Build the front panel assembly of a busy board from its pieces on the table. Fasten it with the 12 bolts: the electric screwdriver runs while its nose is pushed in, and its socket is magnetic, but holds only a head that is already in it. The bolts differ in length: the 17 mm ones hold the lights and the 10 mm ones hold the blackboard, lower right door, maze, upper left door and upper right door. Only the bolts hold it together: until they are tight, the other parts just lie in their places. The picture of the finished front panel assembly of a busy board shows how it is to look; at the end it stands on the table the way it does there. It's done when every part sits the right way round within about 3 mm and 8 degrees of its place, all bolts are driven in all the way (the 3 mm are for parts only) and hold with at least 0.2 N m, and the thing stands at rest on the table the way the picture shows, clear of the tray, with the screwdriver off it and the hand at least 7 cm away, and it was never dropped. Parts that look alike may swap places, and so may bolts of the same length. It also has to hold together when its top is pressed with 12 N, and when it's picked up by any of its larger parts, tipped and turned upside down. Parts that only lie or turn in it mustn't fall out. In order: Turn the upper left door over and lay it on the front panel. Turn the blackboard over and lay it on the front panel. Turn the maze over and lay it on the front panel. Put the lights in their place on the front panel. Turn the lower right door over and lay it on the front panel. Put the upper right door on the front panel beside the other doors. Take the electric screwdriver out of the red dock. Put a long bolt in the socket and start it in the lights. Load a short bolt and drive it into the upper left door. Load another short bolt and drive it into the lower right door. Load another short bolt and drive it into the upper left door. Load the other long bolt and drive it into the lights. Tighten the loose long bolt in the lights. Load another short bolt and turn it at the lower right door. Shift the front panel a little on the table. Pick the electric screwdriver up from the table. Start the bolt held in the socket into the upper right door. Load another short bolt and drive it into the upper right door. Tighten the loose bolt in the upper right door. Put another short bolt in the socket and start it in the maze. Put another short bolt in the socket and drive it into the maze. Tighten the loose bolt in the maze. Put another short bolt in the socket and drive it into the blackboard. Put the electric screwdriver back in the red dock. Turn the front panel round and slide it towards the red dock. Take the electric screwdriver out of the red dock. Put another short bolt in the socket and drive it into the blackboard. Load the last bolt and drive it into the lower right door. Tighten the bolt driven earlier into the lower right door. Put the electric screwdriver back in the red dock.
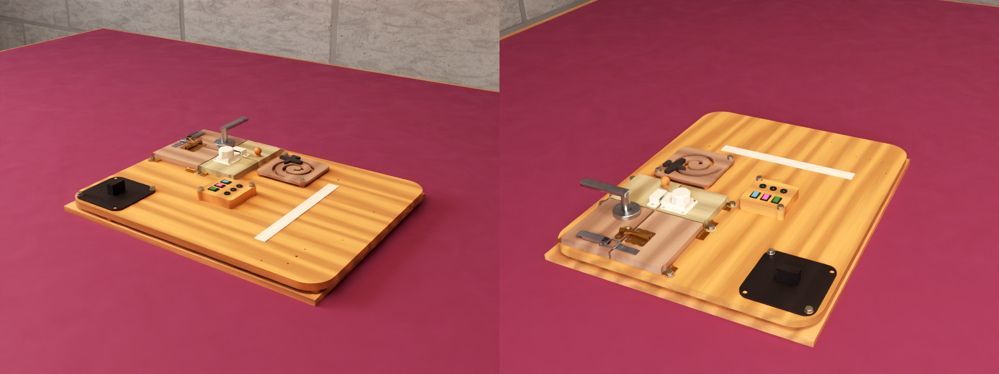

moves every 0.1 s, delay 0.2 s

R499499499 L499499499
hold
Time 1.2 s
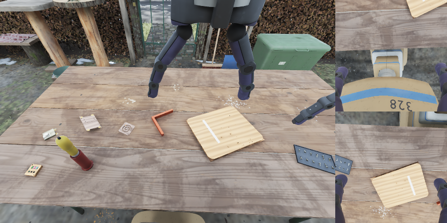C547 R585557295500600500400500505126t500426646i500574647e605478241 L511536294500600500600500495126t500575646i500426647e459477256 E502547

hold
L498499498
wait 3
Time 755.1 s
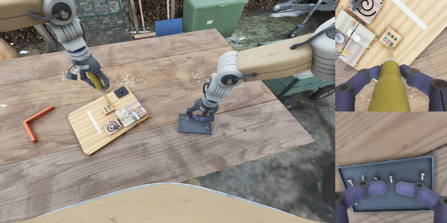C557 R533642329488599503595512472012t500486630i500514631e577537305 L428608351499600501402499519021t500518645i500480646e408523303 E500557

hold
hold
hold
hold
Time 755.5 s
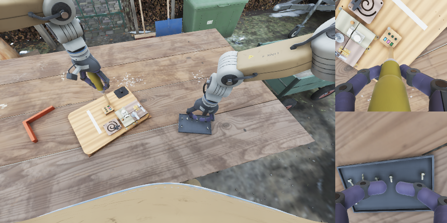C557 R533642329488599503595512472012t500486630i500514631e577537305 L428608351499600501402499519022t500519645i500480646e408523303 E500557

hold
hold
Le497534503
hold
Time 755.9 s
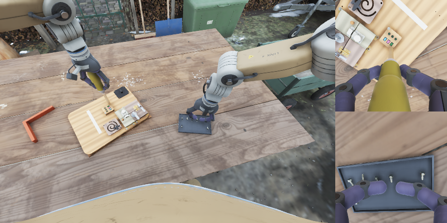C557 R533642329488599503595512472012t500486630i500514631e577537305 L428608351499600501402499519022t500519645i500480646e408523303 E500557

hold
hold
hold
hold
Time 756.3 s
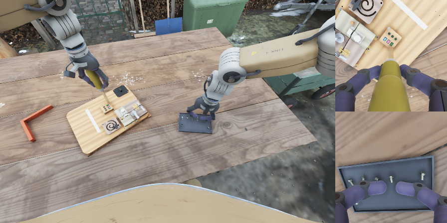C557 R533639329488599503595513472012t500486630i500514631e578535305 L428605350499600501402499520022t500519645i500480646e407527303 E500557

hold
hold
hold
hold
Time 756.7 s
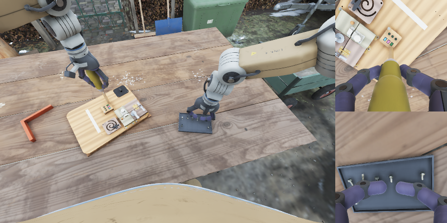C557 R533639329488599503595512472012t500486630i500514631e578535305 L428605350499600501402499520022t500519645i500480646e407527303 E500557

hold
hold
hold
hold
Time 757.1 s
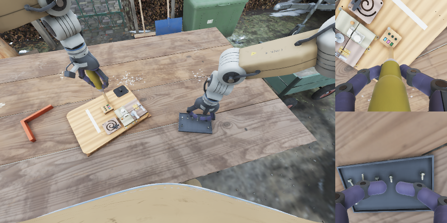C557 R533639329488599503595512472012t500486630i500514631e578535305 L428605350499600501402499520022t500519645i500480646e407527303 E500557

hold
hold
hold
hold
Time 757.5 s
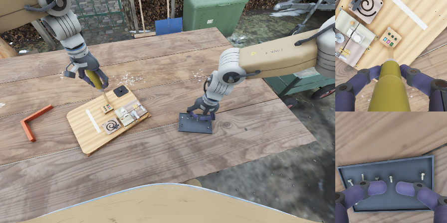C557 R533639329488599503595512472012t500486630i500514631e578535305 L428605350499600501402499520022t500519645i500480646e407527303 E500557

hold
hold
hold
hold
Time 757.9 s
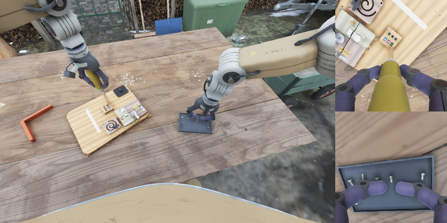C557 R533639329488599503595512472012t500486630i500514631e578535305 L428605350499600501402499520022t500519645i500480646e407527303 E500557

hold
hold
hold
hold
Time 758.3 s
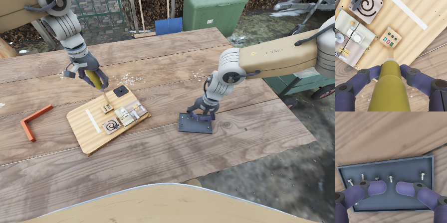C557 R533639329488599503595512472012t500486630i500514631e578535305 L428605350499600501402499520022t500519645i500480646e407527303 E500557

hold
hold
L499510497
L500503498
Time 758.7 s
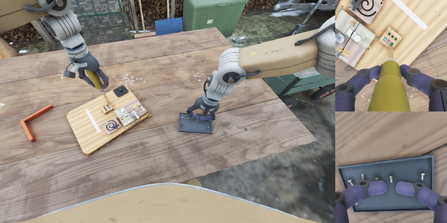C557 R533639329488599503595512472012t500486630i500514631e578535305 L428605350499600501402499520022t500519645i500480646e407527303 E500557

L500496498500500500500e502492500
L500489498
R500498498 L500483496e501483497
L500479491i500544473
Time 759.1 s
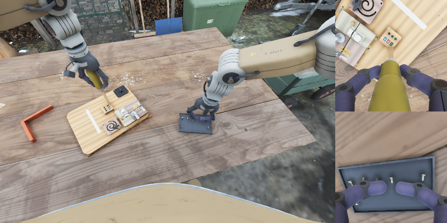C557 R533640329488599503595512472012t500486630i500514631e578536304 L429605350499600501402499520022t500519645i500480646e407527302 E500557

L499477485e491480492
L497485477e483481489
L496497472e480487488
L496507474499500499500e483495490
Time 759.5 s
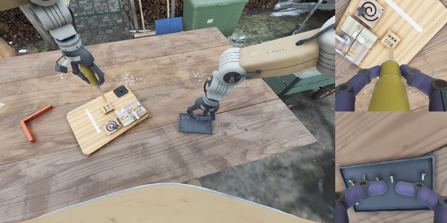C557 R533639328488599503595512472012t500486630i500514631e578534304 L428597347499600501402499520022t500519645i500480646e404518299 E500557

L498510479e488498493
L499508488
L501505495e501500500
hold
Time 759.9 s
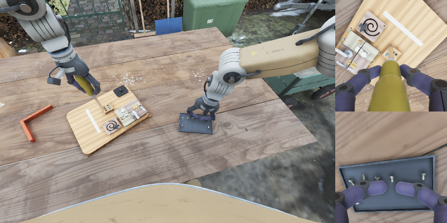C557 R533639328488599503595512472012t500486630i500514631e578534304 L427600336500600501402500520022t500519645i500480646e396514295 E500557

hold
hold
L500498498
hold
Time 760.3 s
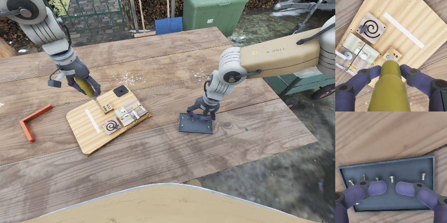C557 R533638328488599503595512472012t500486630i500514631e578534304 L427601336500600500402500520022t500519645i500480646e396513294 E500557

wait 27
L502498499
L503498500
hold
L501499499
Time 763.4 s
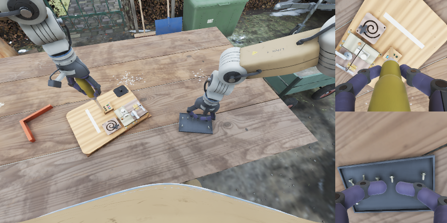C557 R533639328488599503595512472012t500486630i500514631e578534304 L427601336500600500402500520022t500519645i500480646e396513294 E500557

L501500498
hold
L501499499
L501500499
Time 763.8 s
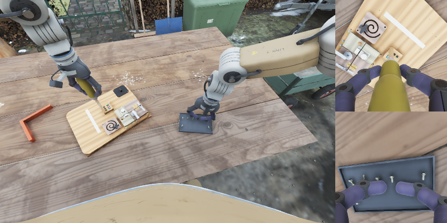C557 R533639328488599503595512472012t500486630i500514631e578534304 L427601336500600500402500520022t500519645i500480646e396514295 E500557

hold
L501500499
L501498499
hold
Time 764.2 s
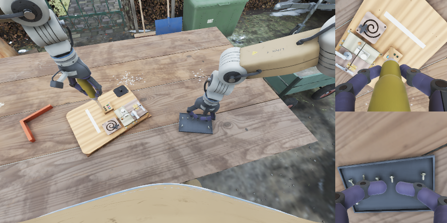C557 R533639328488599503595512472012t500486630i500514631e578534304 L427602336500600500402500520022t500519645i500480646e396514295 E500557

hold
L501496498
hold
hold
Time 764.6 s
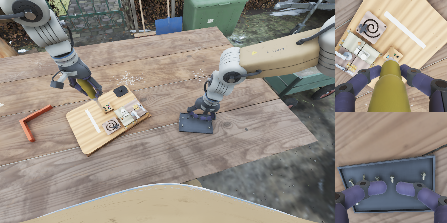C557 R533639328488599503595512472012t500486630i500514631e579534304 L427602336500600500402500520022t500519645i500480646e396514295 E500557

hold
hold
L500498499
L500499500
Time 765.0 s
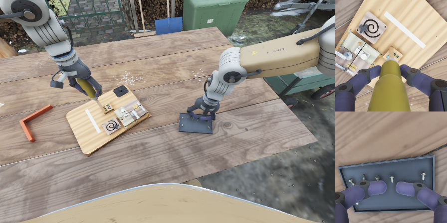C557 R533639328488599503595512472012t500486630i500514631e578534304 L427602336500600500402500520022t500519645i500480646e396514295 E500557

L500500500
L500499499
L500499497
hold
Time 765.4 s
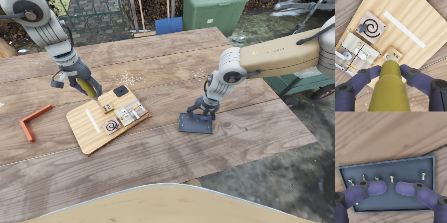C557 R533639328488599503595512472012t500486630i500514631e578534304 L427602336500600500402500520022t500519645i500480646e396514295 E500557

L501499497
L502498497
L502499498
L502499499
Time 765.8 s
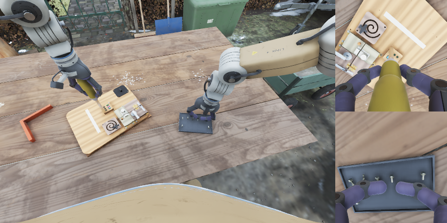C557 R533639328488599503595512472012t500486630i500514631e578534304 L427602336500600500402500520022t500519645i500480646e396514295 E500557

L502498500
L501499500
L500499500
hold
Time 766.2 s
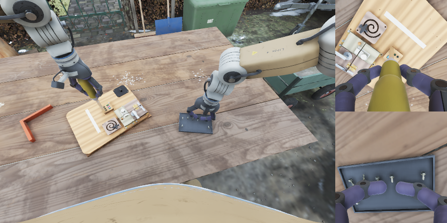C557 R533639328488599503595512472012t500486630i500514631e578534304 L427602336500600500402500520022t500519645i500480646e396514295 E500557

L500498499
L500498498
L500499498501506500500
L501498498501513500500
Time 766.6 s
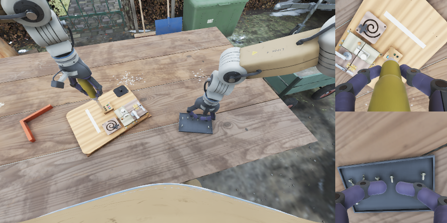C557 R533639328488599503595512472012t500486630i500514631e578534304 L427602336500600500402500520022t500519645i500480646e396514295 E500557

L501498498500517500500
L501499499500519500500
L501499499500520500500
L501498499500519500500
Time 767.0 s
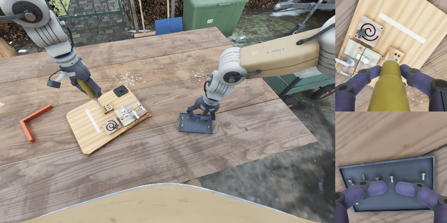C557 R533639328488599503595512472012t500486630i500514631e578534304 L427602336500600500408500539022t500519645i500480646e396514295 E500557

L501498499500519500500
L501498498500519500500
L501499498500519499500
L500499498500519499500
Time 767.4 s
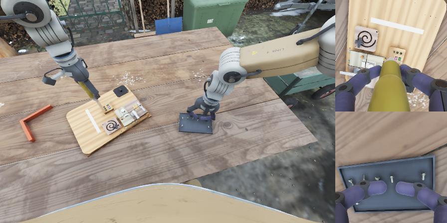C557 R533639328488599503595512472012t500486630i500514631e578534304 L427602336500600500423500563022t500519645i500480646e397513295 E500557

L500498498500519500500
L501498499500518500500
L501499499500519500500
L501499498500519500500
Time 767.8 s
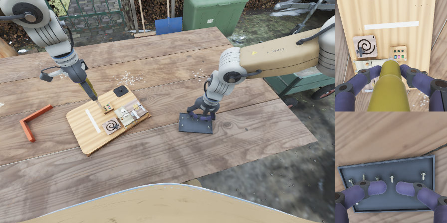C557 R533639328488599503595512472012t500486630i500514631e578534304 L427602336500600500444500583022t500519645i500480646e397512295 E500557

L501498498500519499500
L501498499500518499500
L501498499500513500500
hold
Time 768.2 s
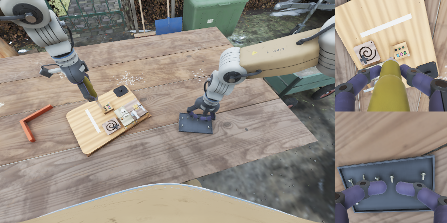C557 R533639328488599503595512472012t500486630i500514631e578534304 L427602336501600500466500594022t500519645i500480646e398511295 E500557

hold
hold
Li500544472e486549508
hold
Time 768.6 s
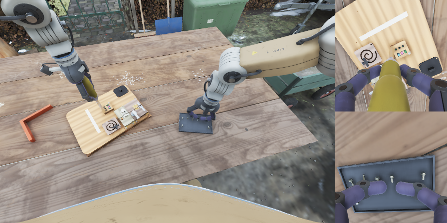C557 R533639328488599503595512472012t500486630i500514631e578534304 L428602336500600500477500597022t500519645i500480646e398510295 E500557

L496500497
L498503497
L500505497500500500500
L500507498
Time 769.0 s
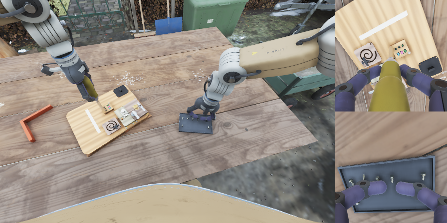C557 R533639328488599503595512472012t500486630i500514631e579534304 L428603336501600500477500597022t500519645i500480646e394523296 E500557

L499508498
L499508497
L499510497i500544473
L499511497
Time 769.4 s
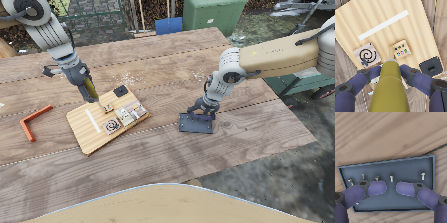C557 R533639328488599503595512472012t500486630i500514631e578534304 L428604337501600501477500597022t500519645i500480646e394524297 E500557

Li500544474
L498512497
hold
hold
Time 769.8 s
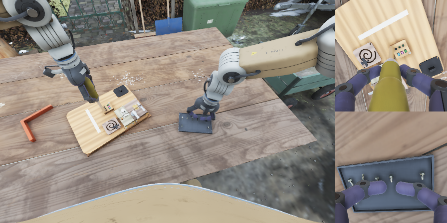C557 R533639329488599503595512472012t500486630i500514631e578535305 L428604337501600501477499597022t500518645i500480646e393524297 E500557

L498512497
hold
L498512497
hold
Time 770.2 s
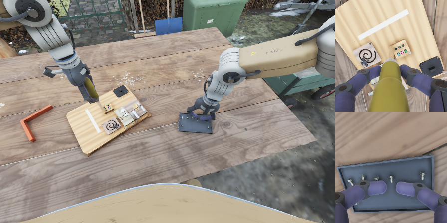C557 R533639329488599503595512472012t500486630i500514631e578535305 L428605337501600501477500597022t500518645i500480646e393524297 E500557

L498512497
hold
L497512497
hold
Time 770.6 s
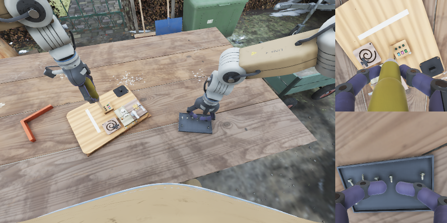C557 R533639329488599503595512472012t500486630i500514631e578535305 L428605337502600501477500597022t500518645i500480646e394525297 E500557

hold
L498512497
hold
hold
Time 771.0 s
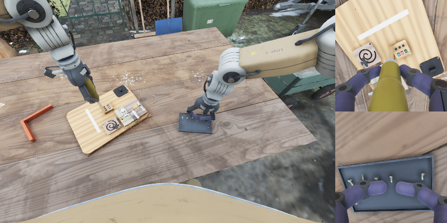C557 R533639329488599503595512472012t500486630i500514631e578535305 L428605337502600501477500597022t500518645i500480646e393525297 E500557

L498512497
hold
L497512497
L497512497
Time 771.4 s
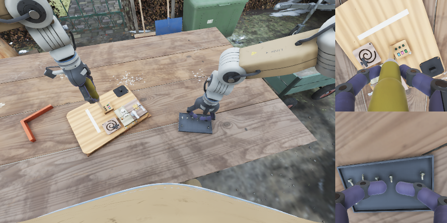C557 R533639329488599503595512472012t500486630i500514631e578535305 L428605337501600501477500597022t500518645i500480646e394525297 E500557

hold
L498512497
L498513497
hold
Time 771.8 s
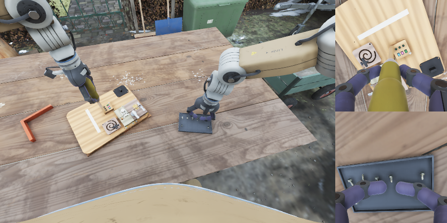C557 R533639329488599503595512472012t500486630i500514631e578535305 L428605337502600501477500597022t500518645i500480646e393525297 E500557

hold
L497512497
hold
hold
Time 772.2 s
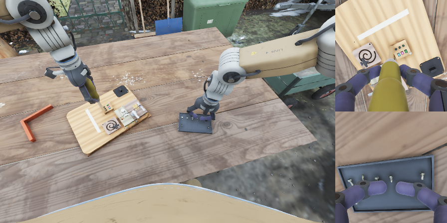C557 R533639329488599503595512472012t500486630i500514631e578535305 L428606337501600501477500597022t500518645i500480646e393525298 E500557

L499512497
hold
hold
hold
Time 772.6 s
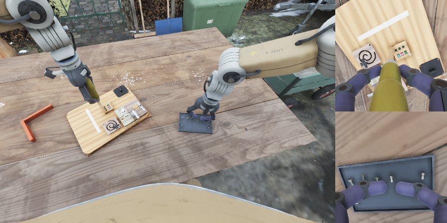C557 R533639329488599503595512472012t500486630i500514631e578535305 L427606337501600501477499597022t500518645i500480646e394525298 E500557

hold
hold
L499513497
L499512497
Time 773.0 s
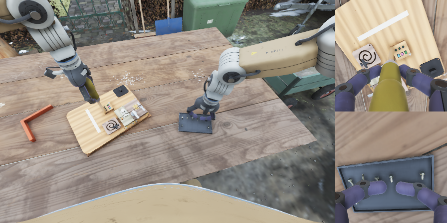C557 R533639329488599503595512472012t500486630i500514631e578535305 L427606337500600501477499597022t500518645i500480646e394525298 E500557

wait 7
Le499514502
hold
hold
hold
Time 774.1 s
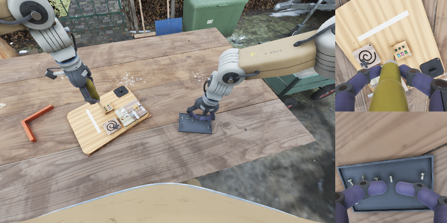C557 R533640329488599503595512472012t500486630i500514631e577535305 L427606337500600501477499597022t500518645i500480646e394527298 E500557

hold
hold
hold
hold
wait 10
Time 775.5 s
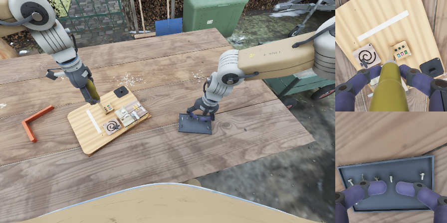C557 R533640329488599503595512472012t500486630i500514631e577536305 L427607337501600501477499597021t500518645i500480646e394528298 E500557

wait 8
L499506497
L500498498
L500496498i500544473
L501497498
